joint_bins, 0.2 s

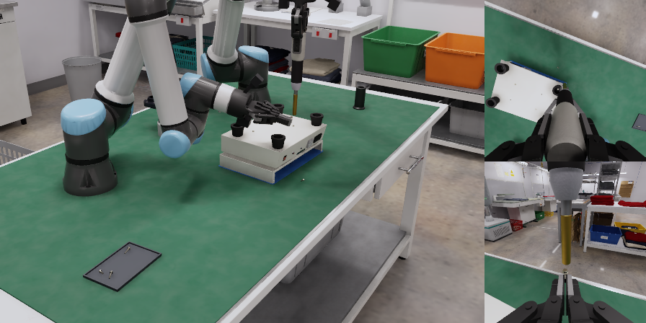R joints 22 26 143 244 92 1, 499 -106 196, 91 33 -26, 34 -94 0, 2. L joints 36 29 45 74 90 57, 530 -95 407, 0 -1 -100, 35 -94 1, 34. Camera 1165 -1284 704, -51 75 -43, 83 56 1

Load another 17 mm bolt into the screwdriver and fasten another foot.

128 128 128 128 128 128 0 129 125 133 131 128 129 74
